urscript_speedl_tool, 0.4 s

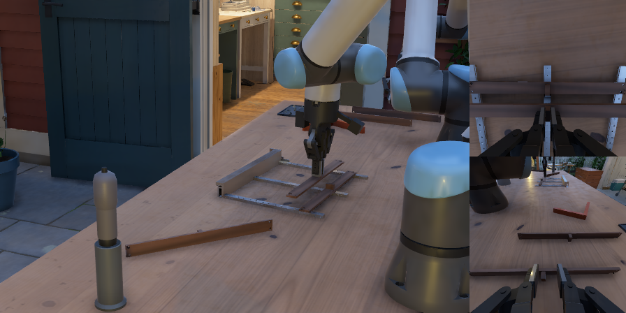R 541 451 2152, -37 57 -73, -89 0 45, 28. L 191 448 1402, -1 100 0, -48 -1 -88, 7. Camera 513, 0 29 96, 100 -1 0

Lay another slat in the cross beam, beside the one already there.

speedl(in_tool([0.000, 0.000, 0.000, 0.00, 0.00, 0.00]), a=5) # right
rq_move(172) # right
speedl(in_tool([0.002, -0.001, 0.007, 0.00, 0.00, 0.00]), a=5) # left
rq_move(254) # left
